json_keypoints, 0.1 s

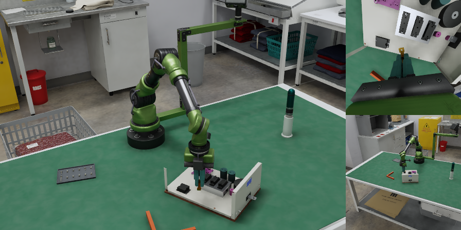R 491 -17 92, -1 1 -100, 60 80 0, 7. Camera 1417 -569 905, -79 40 -46, 47 88 -4
{"arm": {"points": [491.9, -17.5, 211.7, 482.9, -27.4, 91.7, 499.1, -5.9, 91.7]}}

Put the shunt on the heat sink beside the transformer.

{"arm": {"points": [499.5, -0.5, 209.7, 492.4, -11.2, 89.7, 504.5, 11.6, 89.7]}}
